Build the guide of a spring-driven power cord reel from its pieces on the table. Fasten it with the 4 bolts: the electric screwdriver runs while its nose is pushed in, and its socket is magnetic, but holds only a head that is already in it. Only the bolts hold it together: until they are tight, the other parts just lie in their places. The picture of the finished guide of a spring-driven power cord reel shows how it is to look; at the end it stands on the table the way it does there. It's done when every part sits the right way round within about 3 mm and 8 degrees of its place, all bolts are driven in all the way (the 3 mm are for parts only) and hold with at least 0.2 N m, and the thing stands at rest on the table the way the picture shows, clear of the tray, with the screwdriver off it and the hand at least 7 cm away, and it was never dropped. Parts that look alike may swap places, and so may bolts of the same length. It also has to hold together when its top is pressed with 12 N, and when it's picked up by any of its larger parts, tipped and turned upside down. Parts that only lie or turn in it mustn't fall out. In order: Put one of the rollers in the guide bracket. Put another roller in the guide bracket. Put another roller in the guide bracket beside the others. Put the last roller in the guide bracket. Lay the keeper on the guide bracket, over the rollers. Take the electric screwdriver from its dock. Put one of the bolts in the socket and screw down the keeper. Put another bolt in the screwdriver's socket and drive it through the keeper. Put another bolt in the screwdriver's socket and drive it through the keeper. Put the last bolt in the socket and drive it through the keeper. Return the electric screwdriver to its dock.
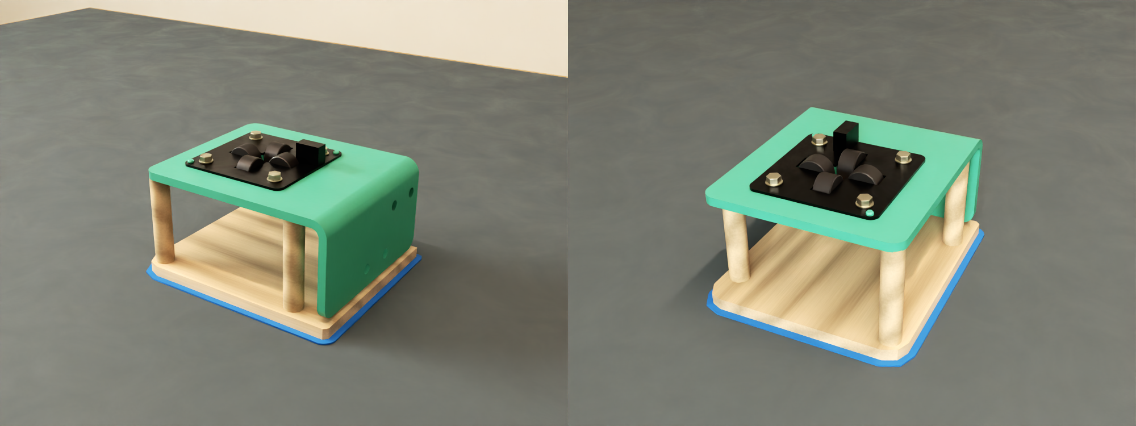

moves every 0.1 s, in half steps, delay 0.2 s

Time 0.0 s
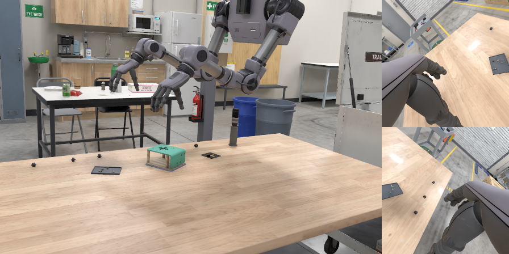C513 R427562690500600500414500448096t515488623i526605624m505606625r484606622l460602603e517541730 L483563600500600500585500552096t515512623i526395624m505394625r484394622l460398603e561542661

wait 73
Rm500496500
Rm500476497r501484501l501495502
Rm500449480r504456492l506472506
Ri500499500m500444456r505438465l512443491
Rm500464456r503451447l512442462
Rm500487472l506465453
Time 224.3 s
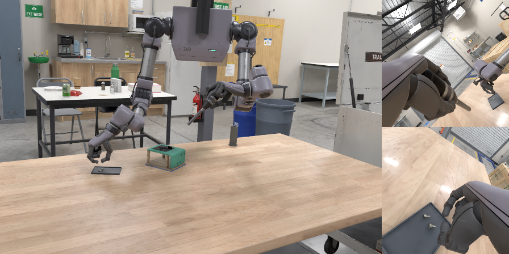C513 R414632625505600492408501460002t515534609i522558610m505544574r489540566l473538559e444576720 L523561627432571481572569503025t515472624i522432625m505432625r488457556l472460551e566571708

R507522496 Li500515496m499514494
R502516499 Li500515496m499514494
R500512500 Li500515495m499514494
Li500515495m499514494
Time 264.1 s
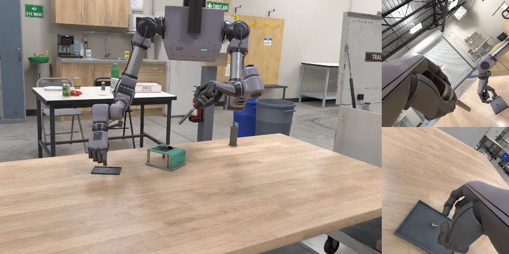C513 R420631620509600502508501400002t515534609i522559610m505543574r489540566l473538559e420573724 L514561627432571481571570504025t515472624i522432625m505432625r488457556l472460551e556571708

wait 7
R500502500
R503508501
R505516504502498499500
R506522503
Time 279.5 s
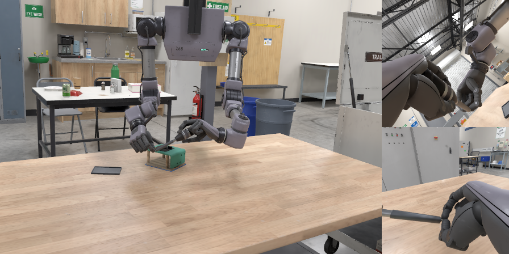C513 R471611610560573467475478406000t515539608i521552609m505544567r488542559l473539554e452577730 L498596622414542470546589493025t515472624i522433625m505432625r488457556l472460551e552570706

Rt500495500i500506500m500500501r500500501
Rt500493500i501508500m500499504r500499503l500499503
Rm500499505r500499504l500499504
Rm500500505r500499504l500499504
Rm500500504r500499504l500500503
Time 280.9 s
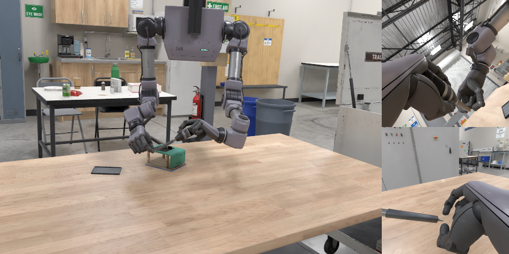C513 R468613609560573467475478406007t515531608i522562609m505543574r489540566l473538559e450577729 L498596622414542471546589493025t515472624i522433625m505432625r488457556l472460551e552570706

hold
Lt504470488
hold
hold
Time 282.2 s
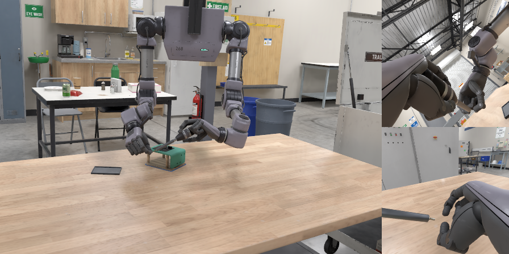C513 R466614608560573467475478406002t516534607i522559609m505543573r489540565l473538559e447577728 L500595622414542471546588493025t515472624i522432625m505432625r488457556l472460551e553571708

R461452491514500527500t500504499m500500497r500500497 L564482518508492485500
R457434491519500535500t499497502i500504503m500500503r500500503l500500502 L579480521511488478500
R451416492522500542500 L593478526516486474500
R449410493523500544500 L597478526518486470500
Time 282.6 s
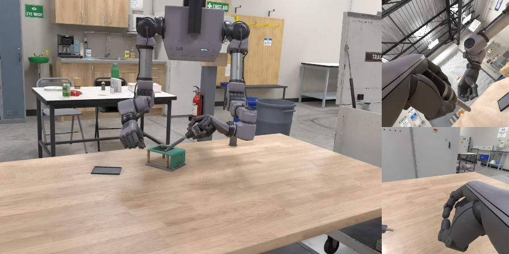C513 R457605607546585475479483404000t516539606i522555607m505543570r489540562l473538557e446577723 L513592626421553469556583501025t515472624i522433625m505432625r488457556l472460551e560574717

R451410492524500546500 L598478523518484470500
R452416491523500544500 L600478522519484472500
R458424493522500541500 L601478524522484473500
R468442494517500532500 L600478522522484473500
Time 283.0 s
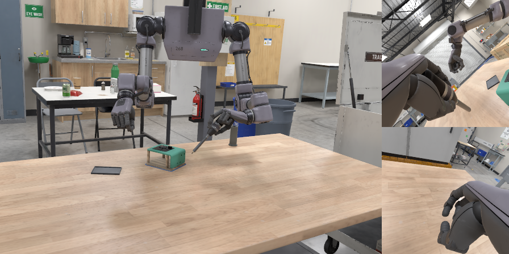C513 R445587606517598490482493402001t515535608i522559610m505543574r489540566l473538559e448574708 L535588631439573470571568519025t515472624i522433625m505432625r488457556l472460551e576574727

R478460496514500522500 L596480524523486474500
R487478498509500513500 L597480521523486474500
R495490498 L600478517524484473500
R500498500 L596480515524484476500
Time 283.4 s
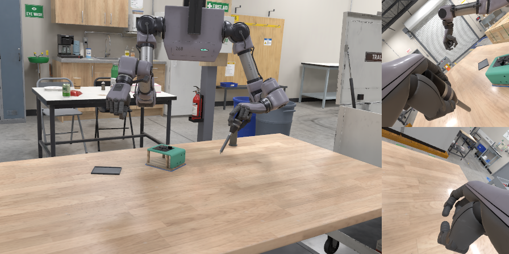C513 R439578606501600500482500402001t515535608i522559610m505543574r489540566l473538559e450571698 L556584636457588477580548537025t515472624i522433625m505432625r488457556l472460551e595568733

L589484519524486481500
L571490514519490485500
L550492510512494489500
L525494505506496494500
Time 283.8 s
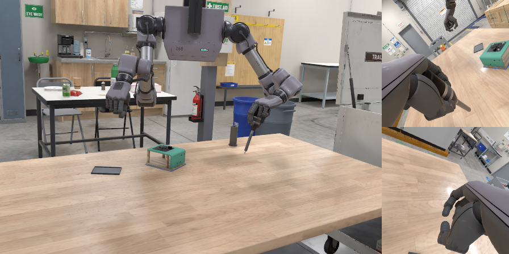C513 R439578606500600500482500402001t515535608i522559610m505543574r489540566l473538559e451571698 L576581640473596489581529551025t515472624i522433625m505432625r488457556l472460551e611558735

hold
hold
hold
hold
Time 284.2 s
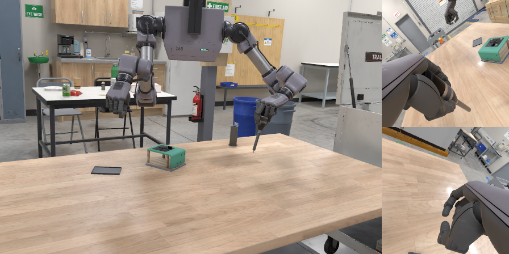C513 R439578606500600500482500402001t515535608i522559610m505543574r489540566l473538559e451571698 L579581641475597491581525554025t515472624i522433625m505432625r488457556l472460551e614556735

hold
B498496495
B493487482
B485475466
B478464451
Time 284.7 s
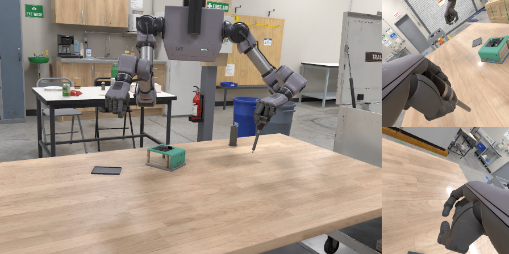C513 R435578608500600500480500402001t515535608i522559610m505543574r489540566l473538559e448571700 L575580640476597492582525552025t515472624i522433625m505432625r488457556l472460551e611556734

B473456440
B470452433
B468449429
B469451431
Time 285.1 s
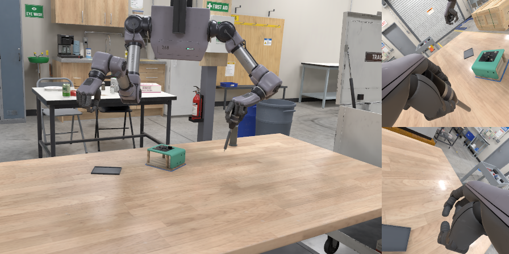C513 R394577631500600500464500407001t515535608i522559610m505543574r489540566l473538559e422571720 L537581639474597496589525537025t515472624i522433625m505432625r488457556l472460551e589556725

B472455436
B476461444
B482470458
B488480472
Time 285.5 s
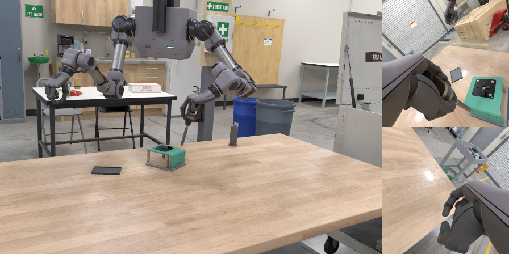C513 R353577665500600500447500415001t515535608i522559610m505543574r489540566l473538559e399571746 L495581646474597501595525520025t515472624i522433625m505432625r488457556l472460551e563556719

B495491488
L506496494
hold
hold
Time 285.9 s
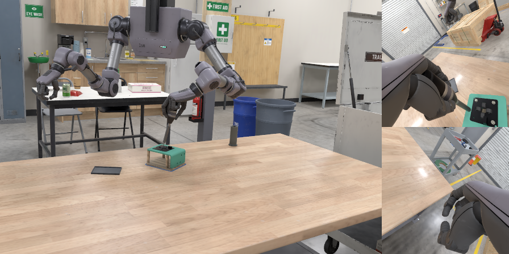C513 R344578675500600500442500418001t515535608i522559610m505543574r489540566l473538559e393571754 L485581648474597502596525515025t515472624i522433625m505432625r488457556l472460551e556556719

L498498501500500500500
L498498501
hold
hold
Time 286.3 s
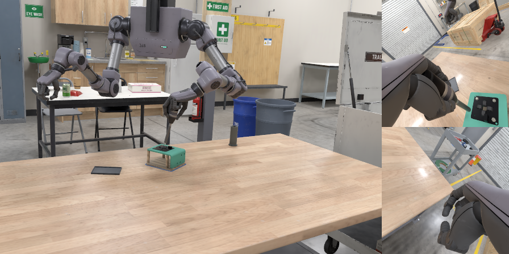C513 R344578675500600500442500418001t515535608i522559610m505543574r489540566l473538559e393571753 L486581648474597502596525515025t515472624i522433625m505432625r488457556l472460551e557556719

hold
hold
hold
hold
hold
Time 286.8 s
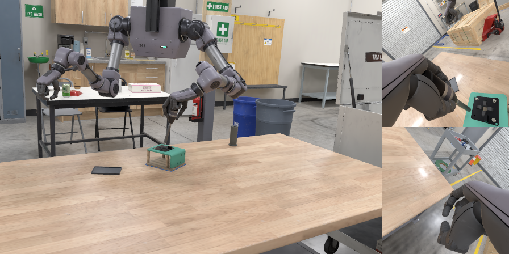C513 R344578675500600500442500418001t515535608i522559610m505543574r489540566l473538559e393571754 L486581648474597502596525515025t515472624i522433625m505432625r488457556l472460551e556556719

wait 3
L503506501
L504518503
L504524503
L503522501
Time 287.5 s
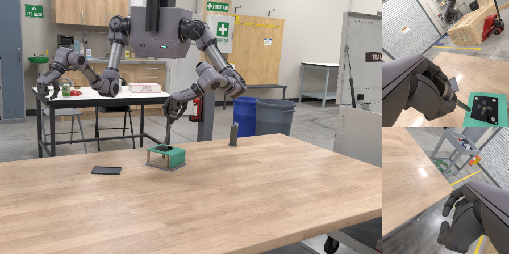C513 R344578675500600500442500418001t515535608i522559610m505543574r489540566l473538559e393571754 L486583648474597502596525515025t515472624i522433625m505432625r488457556l472460551e556556720

L502512499
L501504497
hold
hold
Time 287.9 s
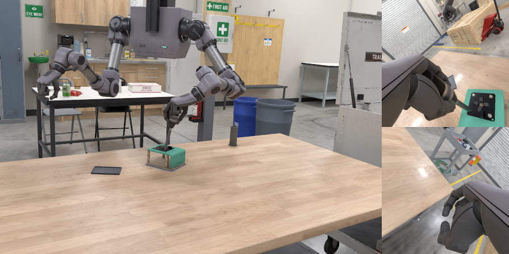C513 R344578675500600500442500418001t515535608i522559610m505543574r489540566l473538559e393571754 L486586648474597502596525515025t515472624i522433625m505432625r488457556l472460551e555557721

L500498500
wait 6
L500502500
L500506500
L500506500
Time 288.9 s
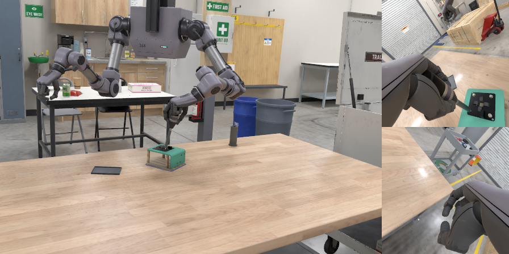C513 R344578675500600500442500418001t515535608i522559610m505543574r489540566l473538559e393571754 L486586648474597502596525515025t515472624i522433625m505432625r488457556l472460551e555558721

L502502499
L502500499
L504500498
L504500500
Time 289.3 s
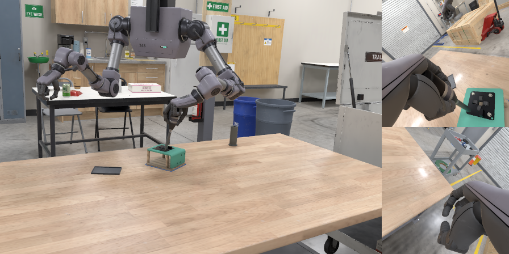C513 R344578675500600500442500418001t515535608i522559610m505543574r489540566l473538559e393571754 L486587648474597502596525515025t515472624i522433625m505432625r488457556l472460551e555558721

L503500501499500498500
L492498502500500491500
L480496501499500485500
L471496502499500480500
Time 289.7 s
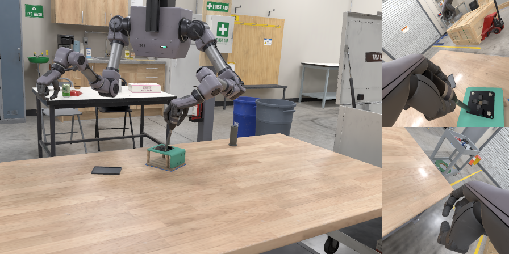C513 R344578675500600500442500418001t515535608i522559610m505543574r489540566l473538559e393571754 L486588648476597502596523515025t515471624i522432625m505431625r488457556l472460551e553559721

L471496502499500478500
L471496502499500478500
L476496501499500480500
hold
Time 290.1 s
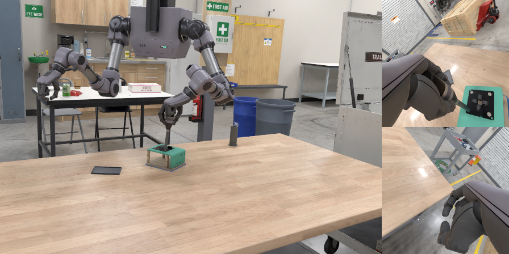C513 R344578675500600500442500418001t515535608i522559610m505543574r489540566l473538559e393571753 L481587649491600501598509515025t515471624i522432625m505432625r488457556l472460551e538567720

hold
hold
hold
hold
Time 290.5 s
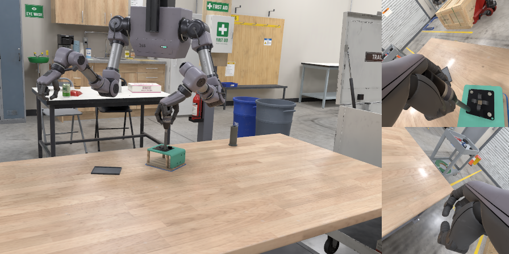C513 R344578675500600500442500418001t515535608i522559610m505543574r489540566l473538559e393571754 L480587649495600501599505515025t515471624i522432625m505431625r488457556l472460551e532569720

hold
L500502500
L500508500
L500510500
L501510502
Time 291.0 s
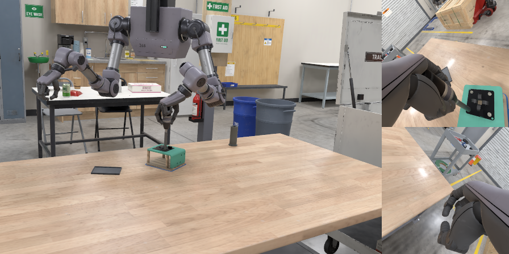C513 R344578675500600500442500418001t515535608i522559610m505543574r489540566l473538559e393571754 L480588649495600501599505515025t515471624i522432625m505431625r488457556l472460551e532569720

L501510502
hold
L502508504
hold
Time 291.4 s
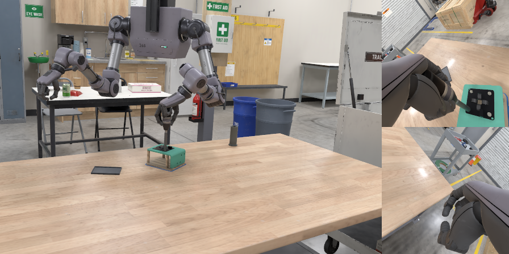C513 R344578675500600500442500418001t515535608i522559610m505543574r489540566l473538559e393571754 L479589649495600501599505515024t515471624i522432625m505432625r488457556l472460551e532569720

L500508504
hold
hold
L502508504
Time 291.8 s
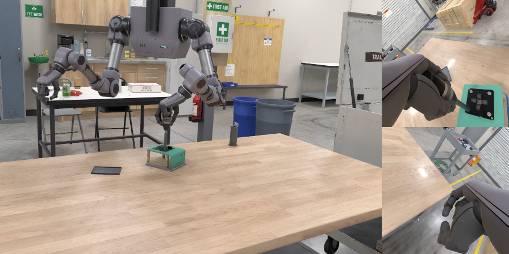C513 R344578675500600500442500418001t515535608i522559610m505543574r489540566l473538559e393571754 L479589649495600500599505515024t515471624i522433625m505432625r488457556l472460551e532569721

hold
L501508502
hold
L501508502
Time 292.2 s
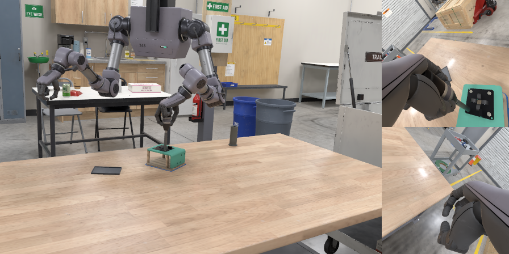C513 R344578675500600500442500418001t515535608i522559610m505543574r489540566l473538559e393571754 L480589649495600500599505515024t515471624i522432625m505432625r488457556l472460551e532569721

hold
L502510504
hold
hold
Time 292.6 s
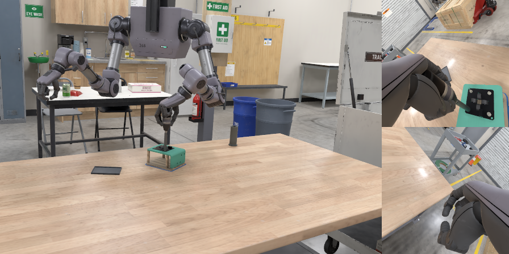C513 R344577675500600500442500418001t515535608i522559610m505543574r489540566l473538559e393571754 L479589649495600500599505515024t515471624i522433625m505432625r488457556l472460551e532569721

hold
hold
L501508502
hold
